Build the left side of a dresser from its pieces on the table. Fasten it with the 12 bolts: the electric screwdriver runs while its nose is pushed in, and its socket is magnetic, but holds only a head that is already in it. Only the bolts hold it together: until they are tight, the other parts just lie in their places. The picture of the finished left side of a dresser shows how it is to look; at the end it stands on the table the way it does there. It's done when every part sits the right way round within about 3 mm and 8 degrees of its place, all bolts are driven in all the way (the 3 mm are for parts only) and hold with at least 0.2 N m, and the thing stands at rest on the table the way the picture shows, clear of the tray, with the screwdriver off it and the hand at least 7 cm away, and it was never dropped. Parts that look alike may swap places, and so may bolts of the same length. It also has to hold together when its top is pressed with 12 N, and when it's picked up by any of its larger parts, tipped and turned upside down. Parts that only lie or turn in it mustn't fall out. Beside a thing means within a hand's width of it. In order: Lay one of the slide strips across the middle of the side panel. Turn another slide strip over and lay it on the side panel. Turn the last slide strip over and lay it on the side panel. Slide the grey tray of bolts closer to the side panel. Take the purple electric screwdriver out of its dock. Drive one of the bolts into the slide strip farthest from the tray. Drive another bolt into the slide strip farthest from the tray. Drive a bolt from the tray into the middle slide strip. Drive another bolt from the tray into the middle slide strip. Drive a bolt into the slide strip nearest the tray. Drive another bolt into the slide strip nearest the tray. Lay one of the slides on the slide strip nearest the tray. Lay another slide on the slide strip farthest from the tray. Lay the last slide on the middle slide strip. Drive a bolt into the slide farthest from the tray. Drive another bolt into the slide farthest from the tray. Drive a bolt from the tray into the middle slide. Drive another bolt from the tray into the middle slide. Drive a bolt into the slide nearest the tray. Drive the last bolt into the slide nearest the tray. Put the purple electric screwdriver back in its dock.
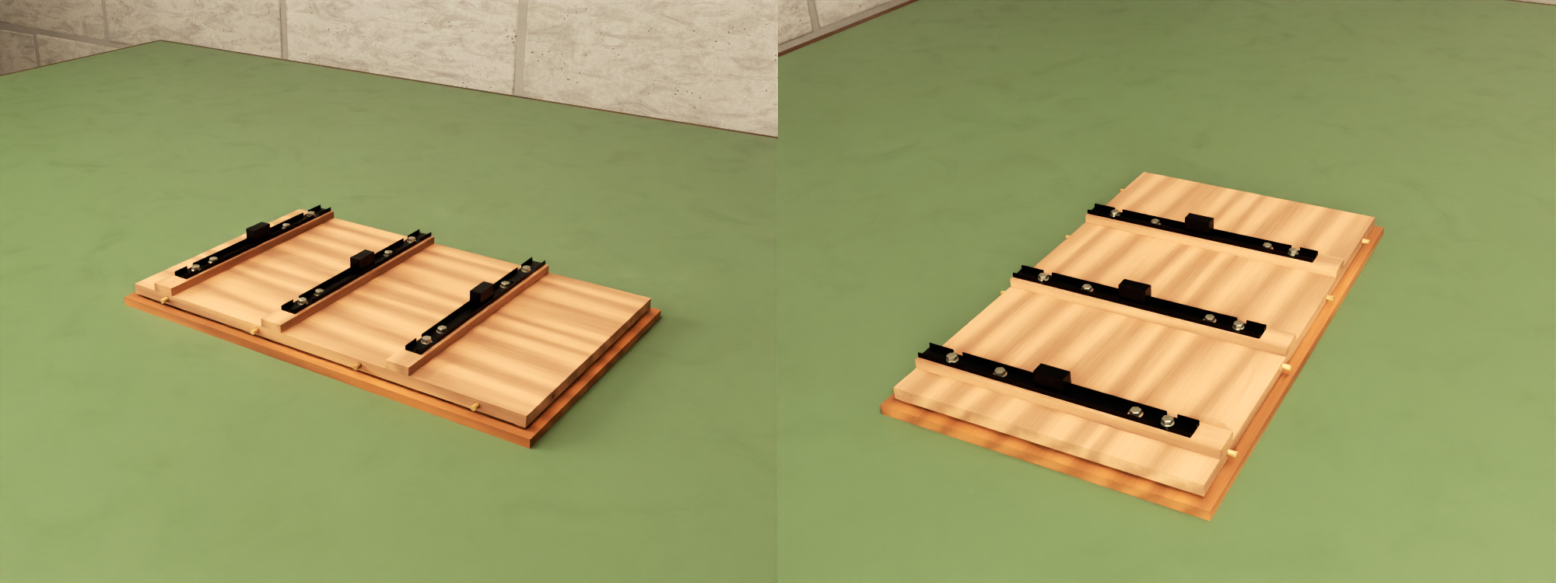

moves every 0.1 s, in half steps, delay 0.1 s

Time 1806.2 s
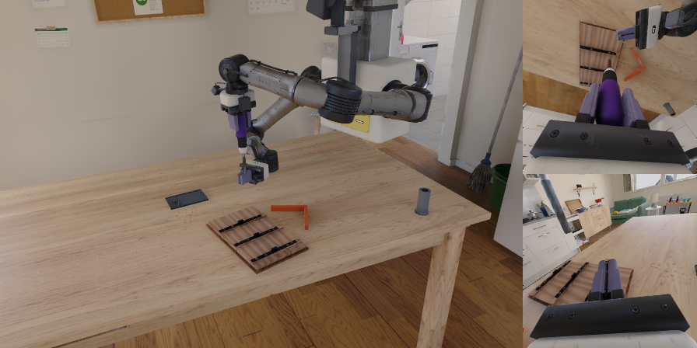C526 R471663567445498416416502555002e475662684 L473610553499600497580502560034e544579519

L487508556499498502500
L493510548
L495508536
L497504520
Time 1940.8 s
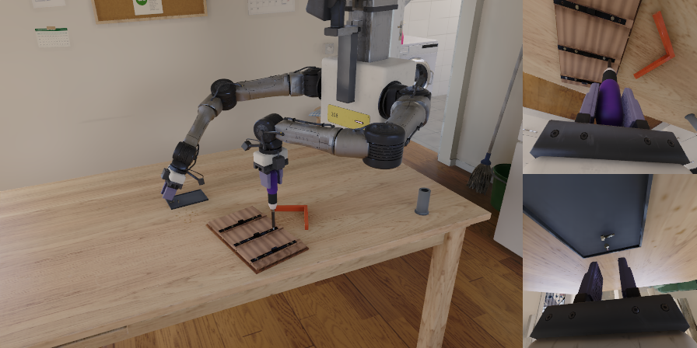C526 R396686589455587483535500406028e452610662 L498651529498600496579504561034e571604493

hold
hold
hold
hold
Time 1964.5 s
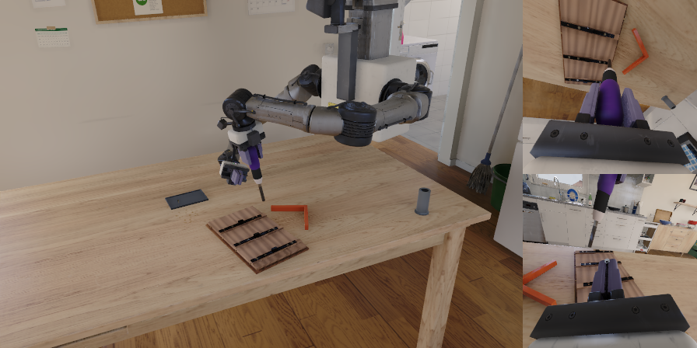C526 R470662566529493404407474474002e470653690 L484627537511599505579488560034e553588506

R506502502516498469500 L490416565491500515500
R504502501515498474500 L485430565491498511500
R503502500510498480500 L478450561494498508500e474458540
R500502500504500488500 L472474559495500506500
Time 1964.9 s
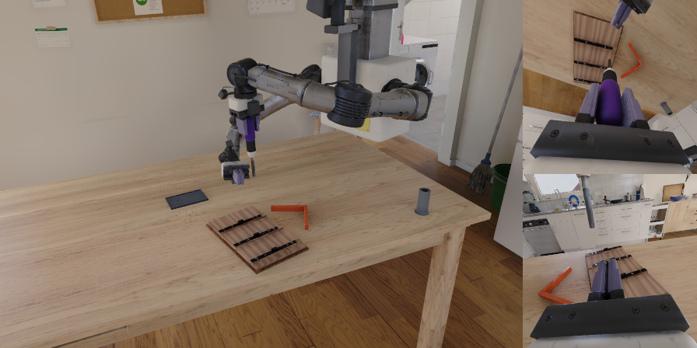C526 R472663567529497404404498471002e468648691 L481611550501600498579501561034e549578513

R500500500502500494500 L466496557
L465510551
L468510541
L477508530
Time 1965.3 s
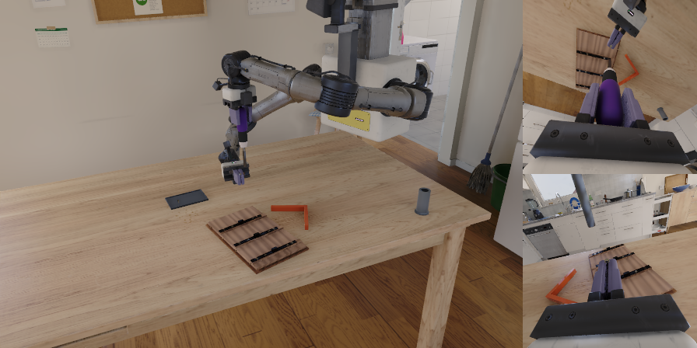C526 R472663567529497404404503471002e468648691 L473610562499600496579503561034e541578522

L484506521
L491504511
hold
hold
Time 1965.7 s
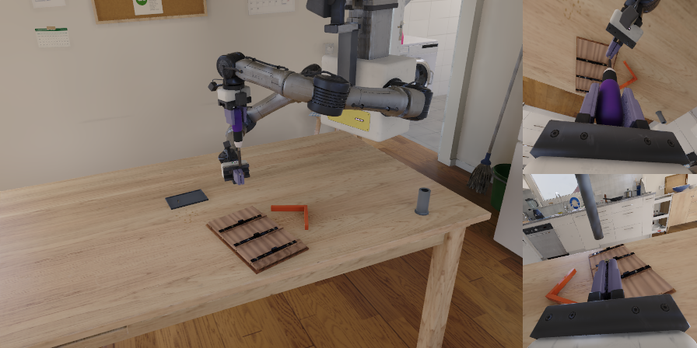C526 R472663567529497404404502471002e468648691 L471611566499600496579503561034e539579525

hold
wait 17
L498500499
L498506499
L499512502
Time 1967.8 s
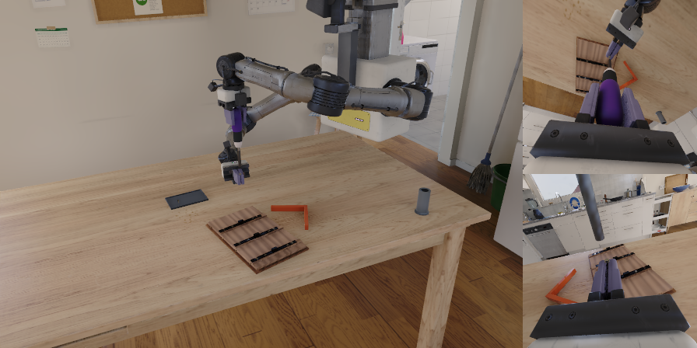C526 R472663567529497404404502471002e468648691 L470612566499600496579503561034e539579525

L498520503
L496522502
L497522500
L498518499
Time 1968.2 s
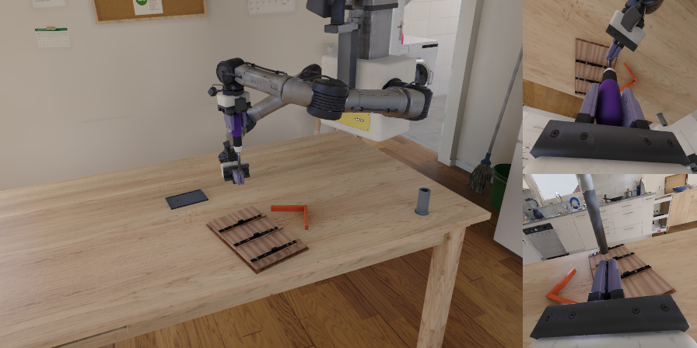C526 R472663567529497404404502471002e468648691 L470617566499600496579503561034e539582525

L500512497
L500508497
L501506498
L500508500e501498498
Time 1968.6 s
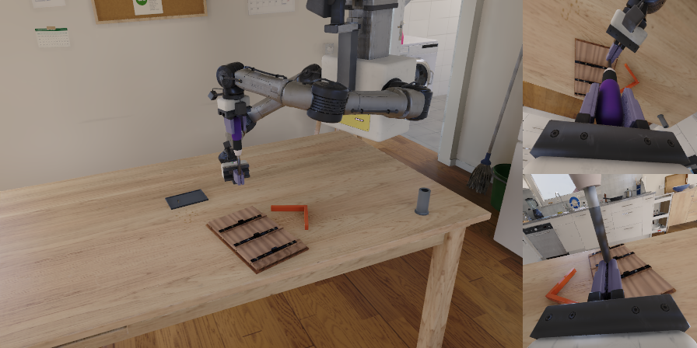C526 R472664567529498404404502471002e468648691 L470619566499600496579503561034e539583524

L500510500
L500510500
L500512500
L500512497
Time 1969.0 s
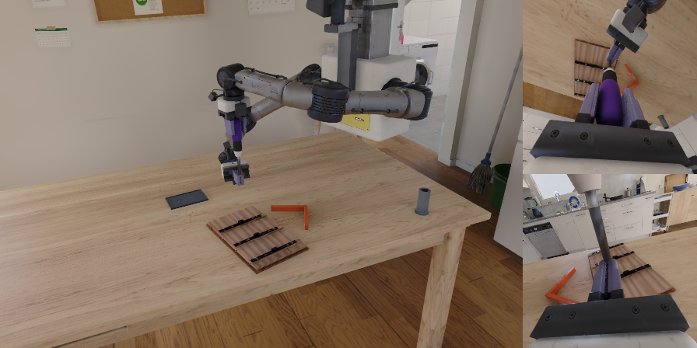C526 R472664567529498404404502471002e468647691 L470620566499600496579503561034e539583524

L498510499
R500496500
hold
L500504500
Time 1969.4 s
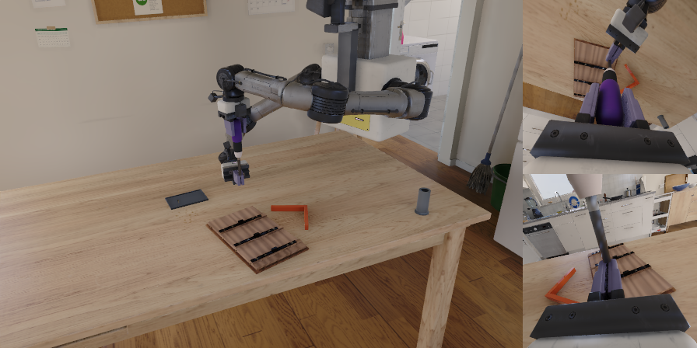C526 R472664567529498404404502471002e468647691 L470621566499600497579503561034e539583524

L500500500
L500496500
hold
hold
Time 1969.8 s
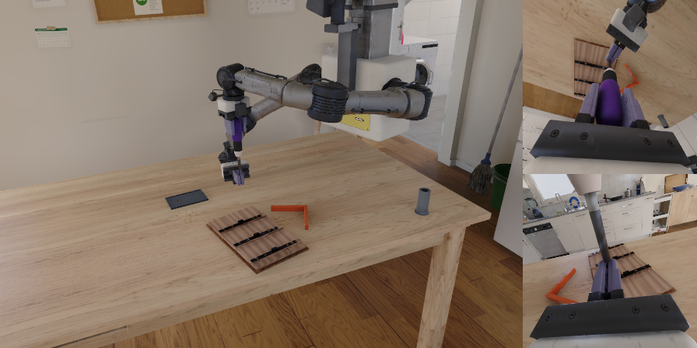C526 R472663567529498404404502471001e468647691 L470620566499600496579503561034e539583524

hold
hold
hold
hold
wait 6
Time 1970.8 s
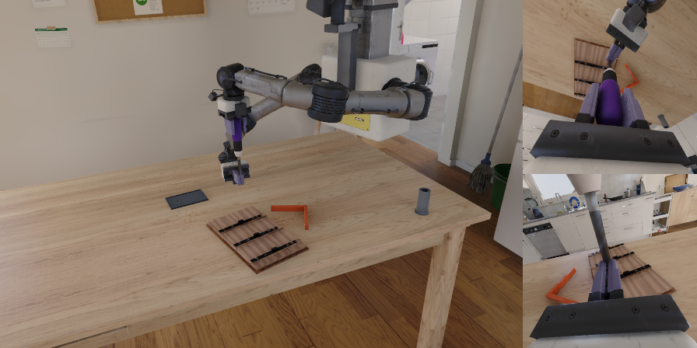C526 R472663567529498404404502471001e468648691 L470620566499600496579503561034e539583524

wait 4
R500498500499500502514
R500498500499500502512 L499500502
L500498500
L500498500
hold
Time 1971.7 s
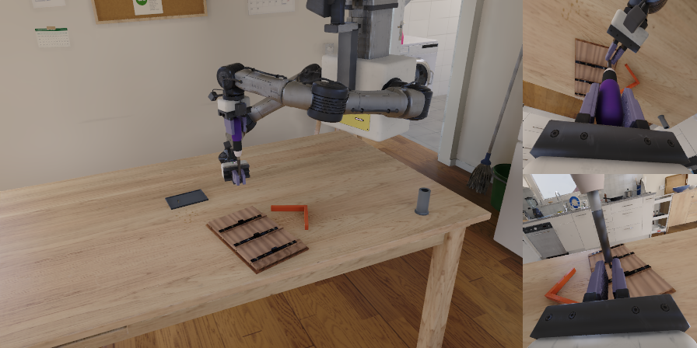C526 R472663567529498404404501471014e468648691 L470620566498600496579504561034e539583524

R498500499
hold
hold
L500496500
L500492500
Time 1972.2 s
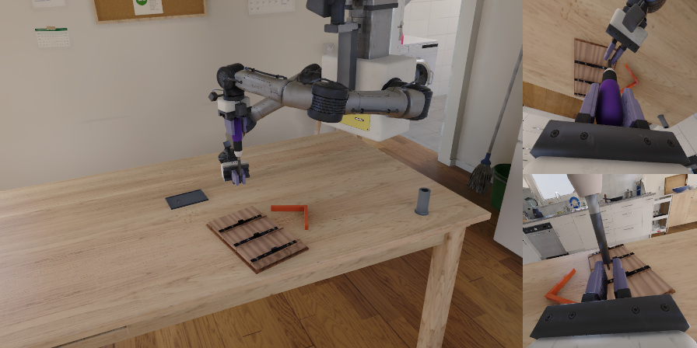C526 R472663567529497404404502471013e468648690 L470620566499600496579503561034e539583524

L500486500
R500500500 L498480499
L498476496
L492484484
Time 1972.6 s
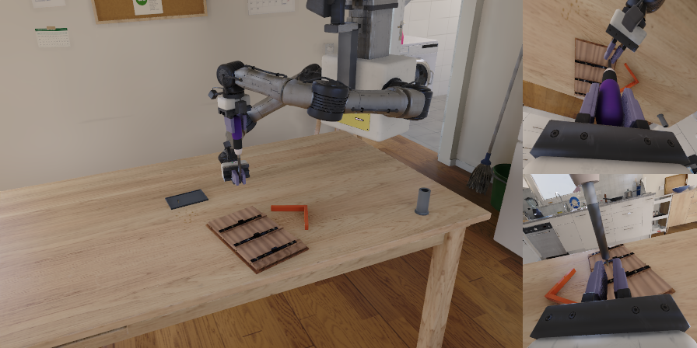C526 R472663567529497404404502471013e468648690 L470617566499600496579503561034e539581525

R500500500501500498515 L488498470
R497498500501502496500 L483522454
R492496501503504492500 L481540442
R486494502505508486500 L478552434
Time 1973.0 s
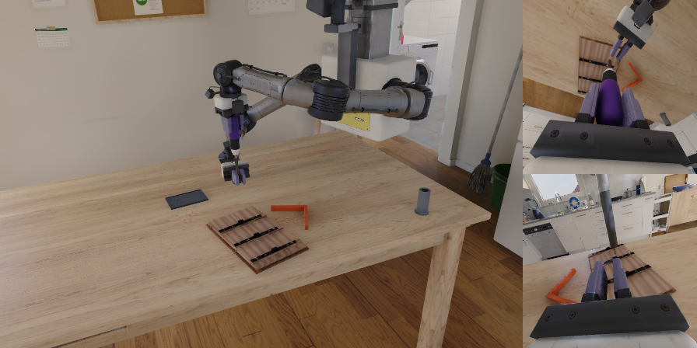C526 R472663567528497404404504472022e467647691 L467619558499600496579503561034e539584523

R480488502506512479500 L474556429e505526486
R475488503508516473500 L472556428
R473490502511518470500 L474554429499498502500
R472488501511518470500 L475554438
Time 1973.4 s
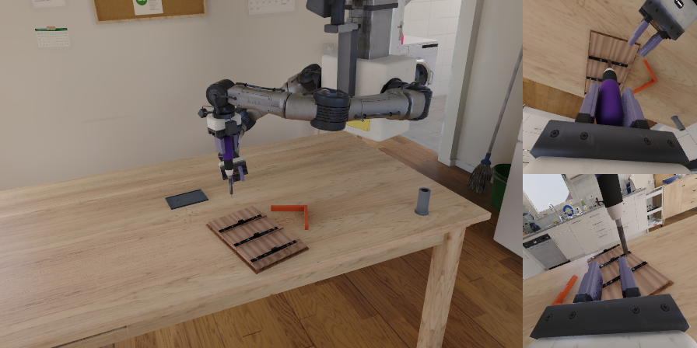C526 R467661567519499402404521482028e467645693 L462631543499600496579503561034e540591521

R469488501511518470500 L478552447
R469488504511520470500 L482544461
R472488504511520470500 L486534472
R471490505511518470500 L492520484
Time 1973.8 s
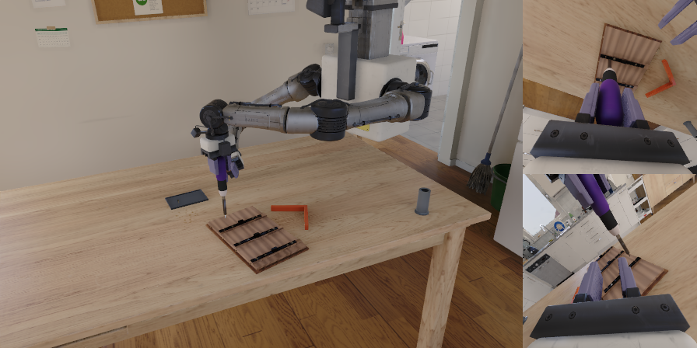C526 R462658568505504400410543497028e465642694 L458642533498600496579504561034e539597522

R468490505511518470500 L496512492
R468492505511518470500
R469498504512518469500
R469500504512520469500
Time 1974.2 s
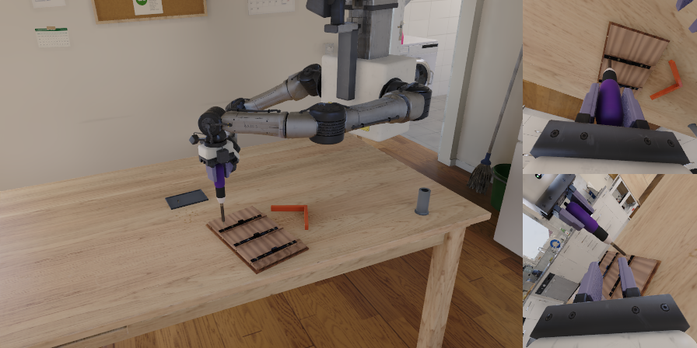C526 R455656569494513401423562513028e463637695 L457645531498600496579504561034e538598522

R471498505511520470500
R472500506509518469500
R469498507511518470500
R471500508511518470500
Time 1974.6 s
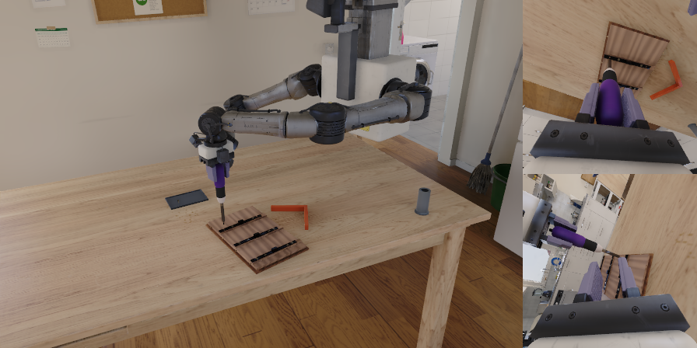C526 R449656570484523404442577528028e461633695 L457644531498600496579504561034e538598522

R474502508511518470500
R475508509512520469500
R473510509512520469500e489476494
R473510509511518470500
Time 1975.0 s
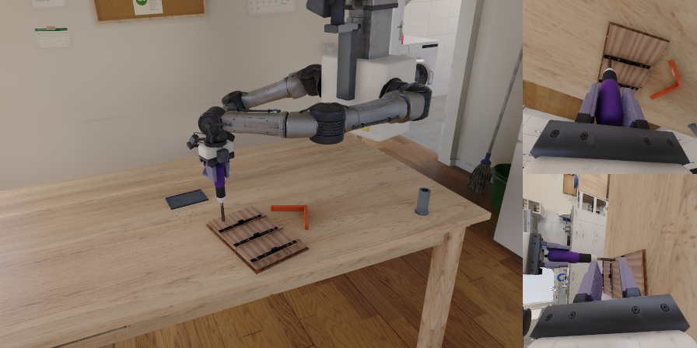C526 R444656572477536409466584542028e460628694 L457644531498600496579504561034e538598522

R473510509511518470500
R473512509511518470500
R473512509511518470500
R471512511512518469500
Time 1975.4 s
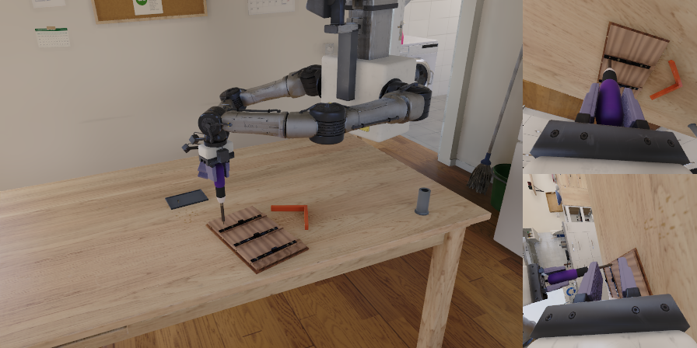C526 R438659573475548416492586551028e458624692 L457644531498600496579504561034e538598522

R473512512512518469500
R474516510511520470500
R477518507511520470500
R477520507511518470500
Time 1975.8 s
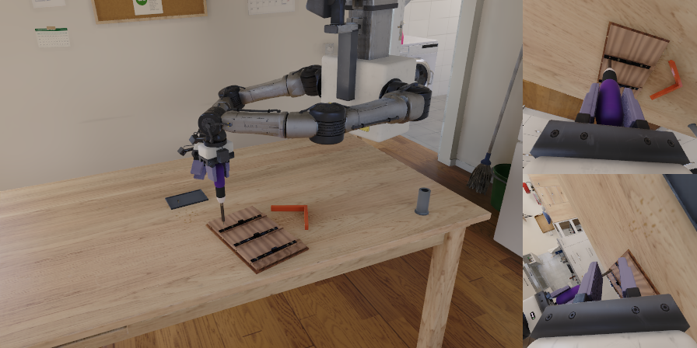C526 R432661575476560424519580557028e457622690 L457644531498600496579504561034e538598522

R475520509511518470500e494490485
R476522512512518469500
R476520512512518469500
R475524513511518470500
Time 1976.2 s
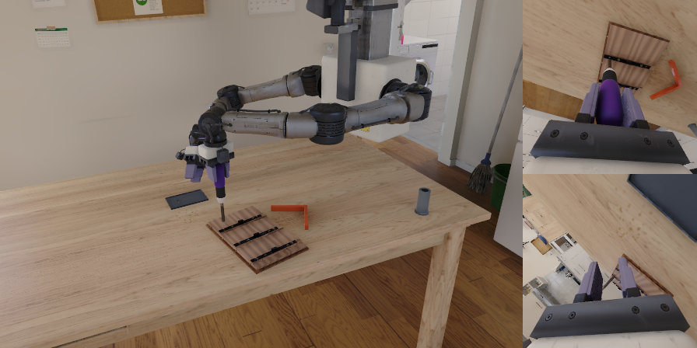C526 R427666577482571432544568559028e456621686 L457644531498600496579504561034e538598522

R476526514511520470500
R476528514511520470500
R477526513511518470500
R475528513511518470500
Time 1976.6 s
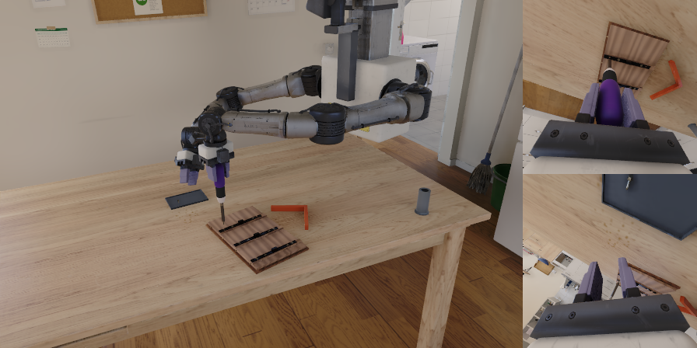C526 R421671580490579440566551556028e456623683 L457644531498600496579504561034e538598522

R475530513512518469500
R476530512512520469500
R477530510511520470500
R474532510511518470500
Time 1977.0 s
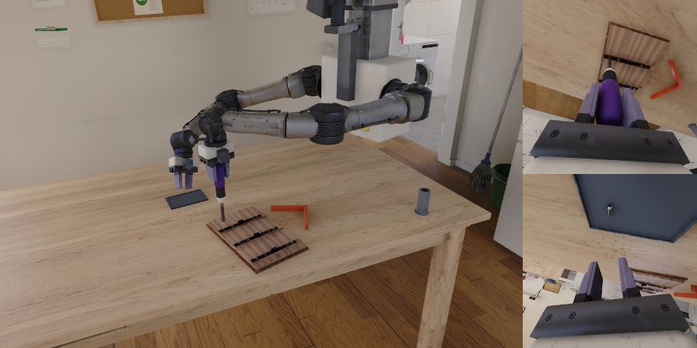C526 R416677582501585448583529548028e455625676 L457644531498600496579504561034e538598522

R476532512511518470500
R479530511508516473500
R481526511507514478500
R487518507507510485500
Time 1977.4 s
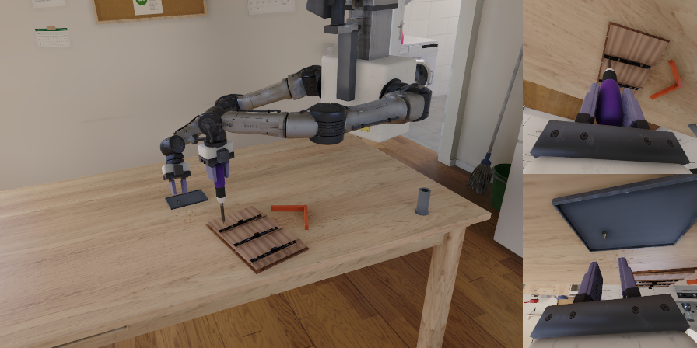C526 R410684585513587452592507539028e456628668 L457644531498600496579504561034e538598522

R492510504505506491500
hold
R499502502501502498500
hold
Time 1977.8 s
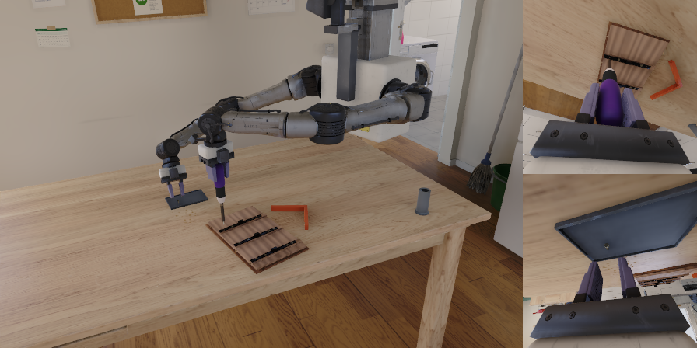C526 R409686586517587454594500535028e456629665 L457644531498600496579504561034e538598522

R498500499
hold
hold
hold
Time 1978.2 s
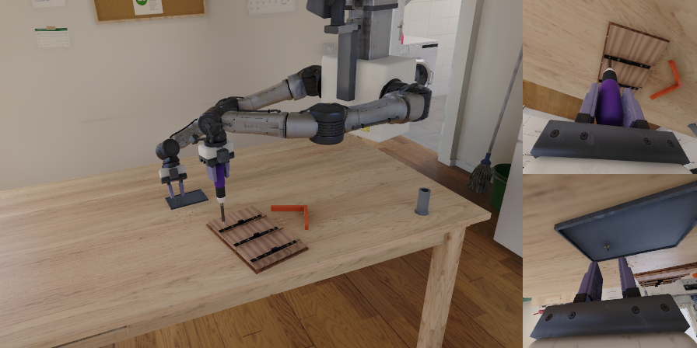C526 R409686586517587454594500535028e456629665 L457644531498600496579504561034e538598522

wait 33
L500500500
L500502500
L500506500
L500506500
L499506502
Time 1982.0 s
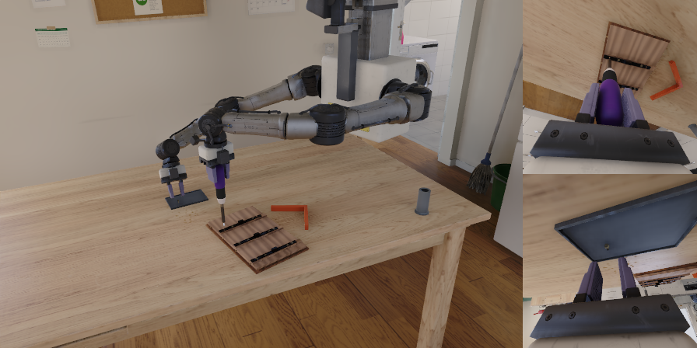C526 R409686586517587454594500535028e456629665 L457646531498600496579504561034e538599522

L499506502
L499508502
L498508499
L500508497e500498500
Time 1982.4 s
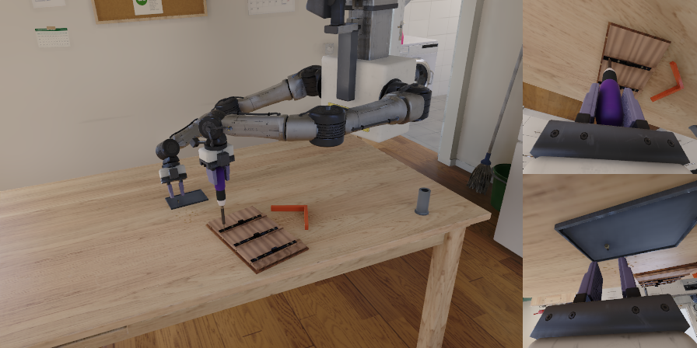C526 R409686586517587454594500535028e456629665 L457648531498600496579504561034e538600522

L500506497
L498504499
L498506499
L498506499
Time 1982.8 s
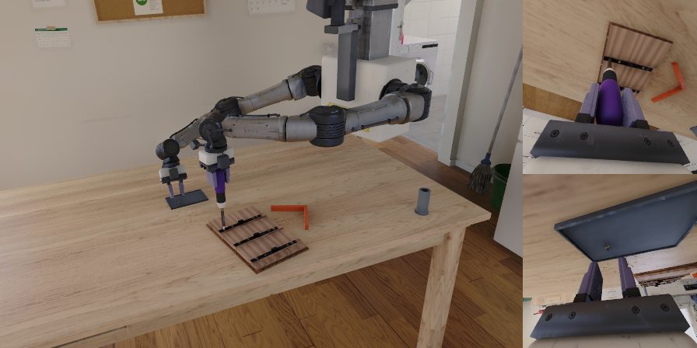C526 R409686586517587454594500535028e456629665 L457649531498600496579504561034e538600522

L500506500
L500506500
L500506500
L500504500
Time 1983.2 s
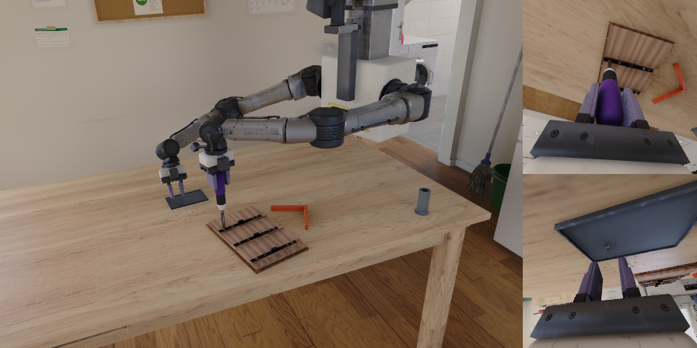C526 R409686586517587454594500535028e456629665 L457651531498600496579504561034e538601522

L502502501
hold
hold
hold
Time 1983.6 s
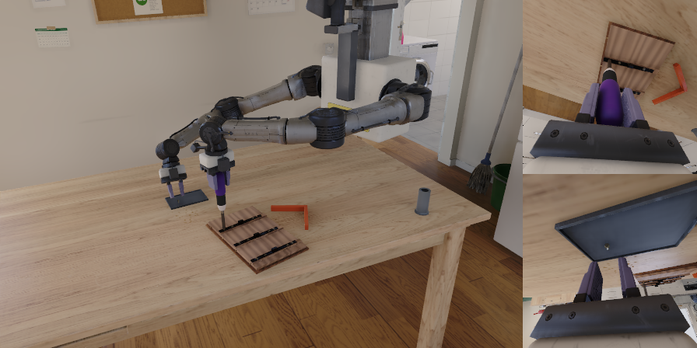C526 R409686586517587454594500535028e456629665 L457651531498600496579504561034e538601522

hold
hold
hold
hold
